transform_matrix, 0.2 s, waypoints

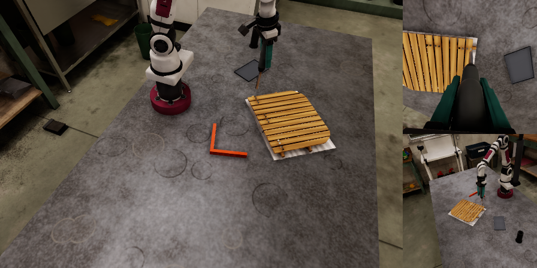R 337 130 210, 15 11 -98, -58 82 0, 35. Camera 403 -648 745, -23 56 -79, 93 38 0
matrix: -0.803 -0.576 0.155 0.337 -0.566 0.817 0.109 0.130 -0.189 0.000 -0.982 0.210; gripper: 0.035

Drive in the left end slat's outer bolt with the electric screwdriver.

matrix: -0.803 -0.576 0.154 0.337 -0.566 0.817 0.109 0.130 -0.189 0.000 -0.982 0.202; gripper: 0.025
